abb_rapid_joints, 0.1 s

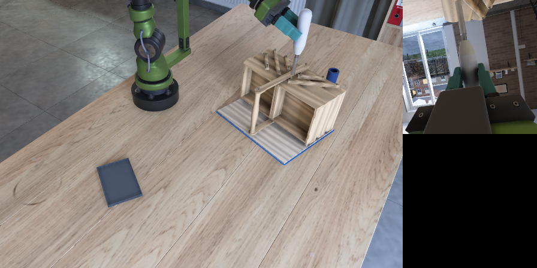R joints -28 -9 2 123 -88 32 -95, 432 133 1092, 90 -1 -43, 1 100 0, 33. Camera 708 -728 1533, -41 59 -69, 82 57 1
MoveAbsJ [-27.7,-9.4,2.2,123.4,-88.3,31.9,-94.6], vmax, fine, tool0;
g_MoveTo 33.3;

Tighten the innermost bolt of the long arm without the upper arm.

MoveAbsJ [-27.5,-9.3,2.4,123.8,-89.5,31.9,-93.2], vmax, fine, tool0;
g_MoveTo 0.0;
